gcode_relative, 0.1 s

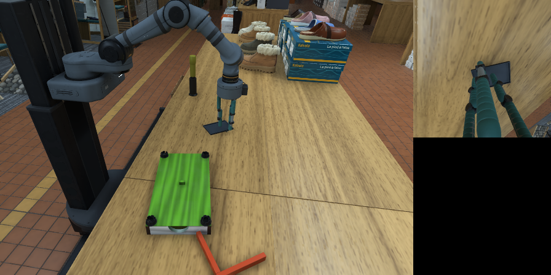R 662 17 33, 0 0 -100, -42 -91 0, 42. Base. Camera 708 -931 610, -12 81 -57, 99 15 2

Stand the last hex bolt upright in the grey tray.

G91 G1 X0.0 Y0.0 Z4.0
